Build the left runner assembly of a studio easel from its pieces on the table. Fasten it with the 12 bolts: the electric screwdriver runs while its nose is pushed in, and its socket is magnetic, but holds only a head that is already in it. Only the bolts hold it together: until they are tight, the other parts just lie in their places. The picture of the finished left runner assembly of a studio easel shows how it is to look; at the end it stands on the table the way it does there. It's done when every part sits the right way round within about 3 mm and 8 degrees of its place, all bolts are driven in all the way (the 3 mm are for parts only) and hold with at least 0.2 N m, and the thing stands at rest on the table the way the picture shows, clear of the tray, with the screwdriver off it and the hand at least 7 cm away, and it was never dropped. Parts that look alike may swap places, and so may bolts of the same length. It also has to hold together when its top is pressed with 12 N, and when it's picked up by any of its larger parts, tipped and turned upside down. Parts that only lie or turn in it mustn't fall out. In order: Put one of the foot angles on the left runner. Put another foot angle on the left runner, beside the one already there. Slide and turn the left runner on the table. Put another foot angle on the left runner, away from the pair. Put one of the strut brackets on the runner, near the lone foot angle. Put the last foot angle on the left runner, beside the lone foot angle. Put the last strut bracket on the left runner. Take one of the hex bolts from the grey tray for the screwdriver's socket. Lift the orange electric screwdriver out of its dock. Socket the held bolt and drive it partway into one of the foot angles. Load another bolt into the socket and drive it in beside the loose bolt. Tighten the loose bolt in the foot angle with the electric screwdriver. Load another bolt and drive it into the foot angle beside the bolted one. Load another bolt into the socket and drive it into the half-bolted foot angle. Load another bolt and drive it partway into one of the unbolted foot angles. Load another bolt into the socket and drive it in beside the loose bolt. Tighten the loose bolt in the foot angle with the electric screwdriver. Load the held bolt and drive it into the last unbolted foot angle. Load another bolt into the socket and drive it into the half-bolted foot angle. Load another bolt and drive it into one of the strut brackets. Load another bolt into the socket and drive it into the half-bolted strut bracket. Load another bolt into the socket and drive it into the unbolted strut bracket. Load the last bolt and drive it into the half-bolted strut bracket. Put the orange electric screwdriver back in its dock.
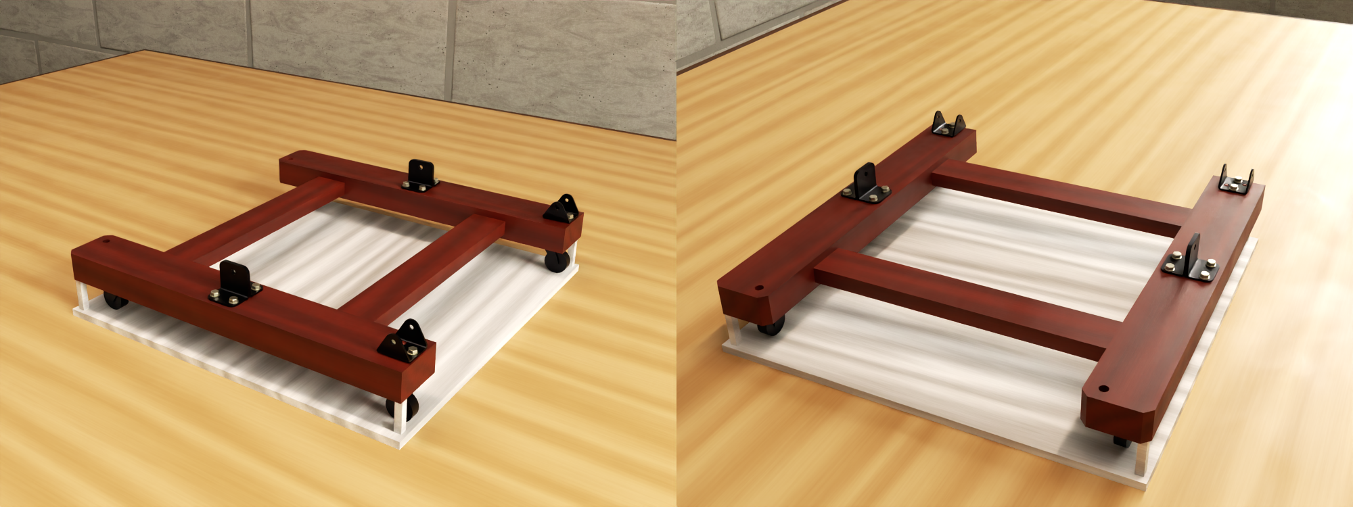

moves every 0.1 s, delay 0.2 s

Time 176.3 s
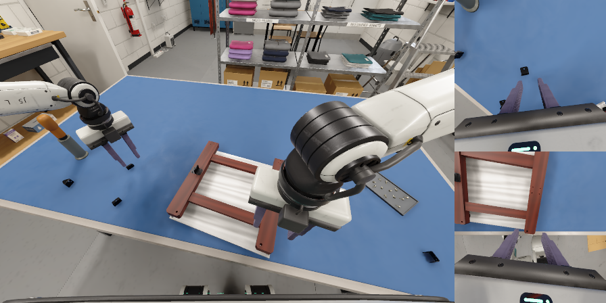C549 R525596278499600501594501466062e597508289 L410618342501600501567499575041e382526277

L500505500
L500502500500500500500
hold
hold
hold
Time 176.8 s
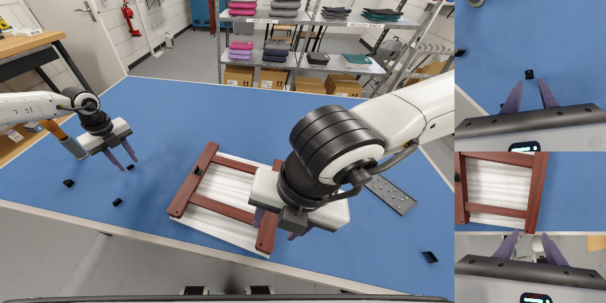C549 R525597278499600500594501466062e597509289 L407623342500600500564500577041e382529277

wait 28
L500501500
L500503500
L500507501
L499512501
L499515500
L500513500
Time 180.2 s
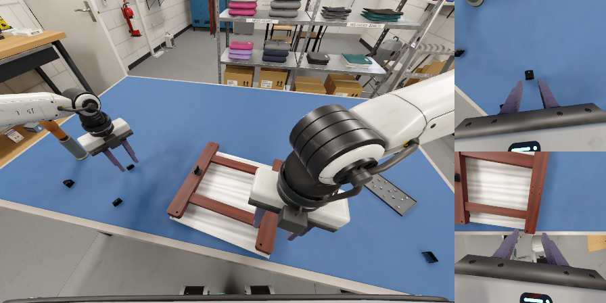C549 R525597278499600500594501466062e597509289 L407625342500600500564500577041e382529277

L500509500
L500505500
hold
hold
L500499500500500500460
